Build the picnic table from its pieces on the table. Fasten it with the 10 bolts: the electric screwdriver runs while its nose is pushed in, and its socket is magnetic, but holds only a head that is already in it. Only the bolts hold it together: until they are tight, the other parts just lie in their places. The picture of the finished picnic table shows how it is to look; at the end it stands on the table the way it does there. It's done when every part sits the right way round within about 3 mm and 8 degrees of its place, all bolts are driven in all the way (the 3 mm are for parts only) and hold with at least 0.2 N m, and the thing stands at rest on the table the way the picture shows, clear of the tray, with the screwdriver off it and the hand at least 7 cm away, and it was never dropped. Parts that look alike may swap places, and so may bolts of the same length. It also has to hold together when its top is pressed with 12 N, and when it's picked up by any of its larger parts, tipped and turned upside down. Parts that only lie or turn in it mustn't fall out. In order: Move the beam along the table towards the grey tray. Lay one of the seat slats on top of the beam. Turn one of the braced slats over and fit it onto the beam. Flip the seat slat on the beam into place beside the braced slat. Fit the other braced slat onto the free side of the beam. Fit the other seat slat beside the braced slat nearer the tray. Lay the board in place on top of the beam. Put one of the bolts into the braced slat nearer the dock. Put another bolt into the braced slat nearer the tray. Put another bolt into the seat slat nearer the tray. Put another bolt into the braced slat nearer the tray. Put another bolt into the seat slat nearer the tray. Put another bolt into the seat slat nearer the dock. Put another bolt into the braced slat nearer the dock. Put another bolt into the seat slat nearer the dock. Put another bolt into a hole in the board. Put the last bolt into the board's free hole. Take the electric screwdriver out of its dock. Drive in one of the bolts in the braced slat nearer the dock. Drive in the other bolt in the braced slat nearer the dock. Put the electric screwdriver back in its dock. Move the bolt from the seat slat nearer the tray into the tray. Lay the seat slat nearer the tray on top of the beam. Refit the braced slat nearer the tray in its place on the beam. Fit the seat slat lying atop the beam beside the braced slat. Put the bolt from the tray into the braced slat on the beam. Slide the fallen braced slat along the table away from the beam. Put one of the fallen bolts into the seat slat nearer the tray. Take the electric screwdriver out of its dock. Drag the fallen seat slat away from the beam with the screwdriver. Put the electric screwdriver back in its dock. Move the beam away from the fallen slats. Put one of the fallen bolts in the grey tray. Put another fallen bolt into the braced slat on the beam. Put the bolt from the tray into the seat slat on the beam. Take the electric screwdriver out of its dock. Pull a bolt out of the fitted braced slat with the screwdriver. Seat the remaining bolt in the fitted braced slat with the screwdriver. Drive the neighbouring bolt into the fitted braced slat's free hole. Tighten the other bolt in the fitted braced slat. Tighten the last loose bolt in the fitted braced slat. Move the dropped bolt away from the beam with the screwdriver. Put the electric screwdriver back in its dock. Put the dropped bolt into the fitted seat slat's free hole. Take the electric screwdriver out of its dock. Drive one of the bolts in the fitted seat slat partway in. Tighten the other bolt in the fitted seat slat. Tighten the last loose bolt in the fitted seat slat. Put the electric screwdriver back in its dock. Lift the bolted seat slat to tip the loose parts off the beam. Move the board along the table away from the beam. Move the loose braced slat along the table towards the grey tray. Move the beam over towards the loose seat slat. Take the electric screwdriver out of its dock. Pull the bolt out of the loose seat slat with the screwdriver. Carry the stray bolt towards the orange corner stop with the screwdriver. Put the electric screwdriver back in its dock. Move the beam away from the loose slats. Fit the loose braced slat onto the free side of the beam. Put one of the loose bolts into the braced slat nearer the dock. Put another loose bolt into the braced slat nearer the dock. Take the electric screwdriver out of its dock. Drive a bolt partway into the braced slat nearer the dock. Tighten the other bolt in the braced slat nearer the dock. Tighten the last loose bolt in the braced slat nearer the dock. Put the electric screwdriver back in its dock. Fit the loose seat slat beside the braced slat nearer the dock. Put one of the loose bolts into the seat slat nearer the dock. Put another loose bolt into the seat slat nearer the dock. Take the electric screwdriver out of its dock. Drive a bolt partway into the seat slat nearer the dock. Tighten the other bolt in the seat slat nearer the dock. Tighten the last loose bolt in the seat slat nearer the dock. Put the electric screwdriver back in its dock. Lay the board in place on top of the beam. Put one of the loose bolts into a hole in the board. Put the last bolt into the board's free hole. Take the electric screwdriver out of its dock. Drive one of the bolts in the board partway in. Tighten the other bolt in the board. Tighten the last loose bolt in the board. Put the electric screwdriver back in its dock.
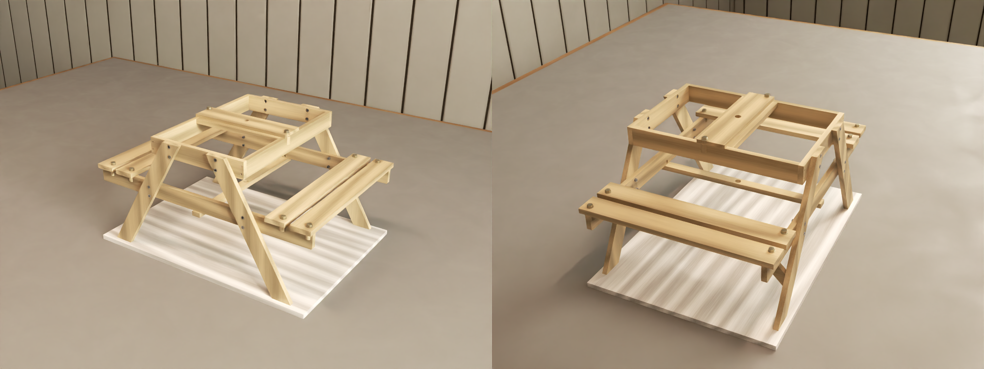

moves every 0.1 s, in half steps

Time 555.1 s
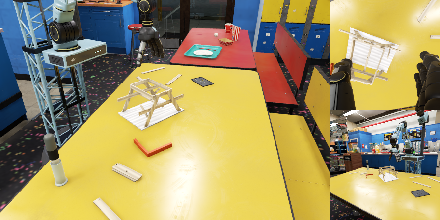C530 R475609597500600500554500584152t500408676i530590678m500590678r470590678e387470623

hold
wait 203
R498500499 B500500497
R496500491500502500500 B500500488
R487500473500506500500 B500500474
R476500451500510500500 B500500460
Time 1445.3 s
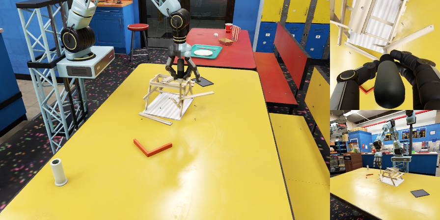C530 R517618555503600505599498489024t500479675i530520677m500526677r470595676e434471579

hold
hold
hold
hold
hold
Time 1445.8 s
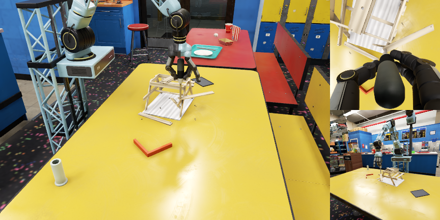C530 R517618555503600505599498489024t500479675i530520677m500526677r470595676e434471579

hold
R500494500
hold
R500494500
R498494499
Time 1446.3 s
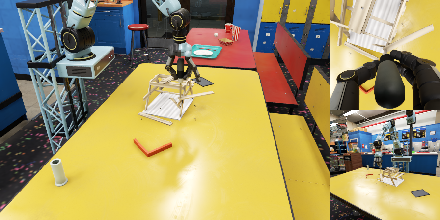C530 R517618555503600505599498489024t500479675i530520677m500526677r470595676e434471579

hold
hold
hold
hold
hold
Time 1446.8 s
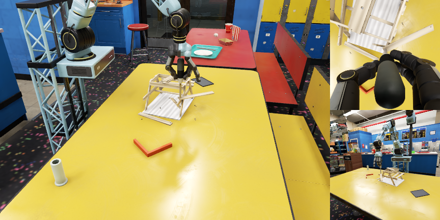C530 R516618555503600505599498489024t500479675i530520677m500526678r470595676e433471579

hold
hold
hold
hold
hold
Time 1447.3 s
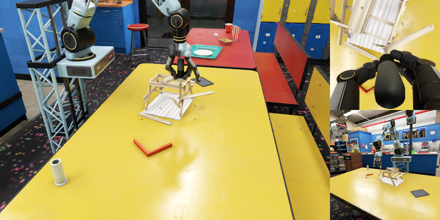C530 R516618555503600505599498489024t500479675i530520677m500526678r470595676e433471579

hold
hold
hold
hold
hold
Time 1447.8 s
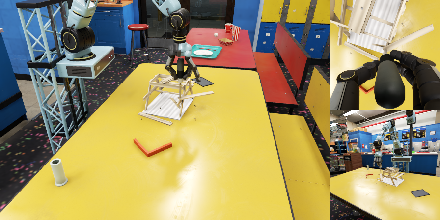C530 R516618555502600505599498489024t500479675i530520677m500526678r470595676e433471579

hold
hold
hold
hold
hold
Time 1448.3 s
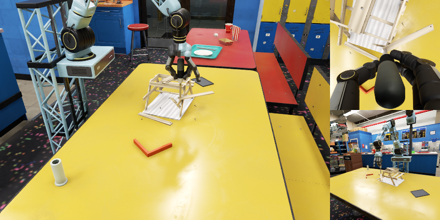C530 R516618555503600505599498489024t500479675i530520677m500526678r470595676e433471579

hold
hold
hold
hold
hold
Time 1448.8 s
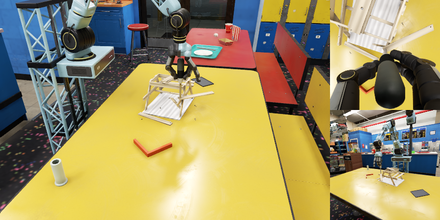C530 R516618555503600505599498489024t500479675i530520677m500526678r470595676e433471579

hold
hold
hold
hold
hold
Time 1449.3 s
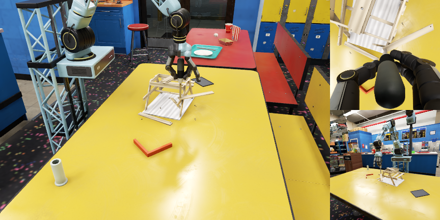C530 R516618555503600505599498489024t500479675i530520677m500526678r470595676e433471579

hold
hold
hold
hold
hold
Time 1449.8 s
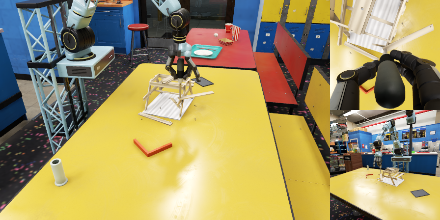C530 R516618555503600505599498489024t500479675i530520677m500526678r470595676e433471579

hold
hold
hold
hold
hold
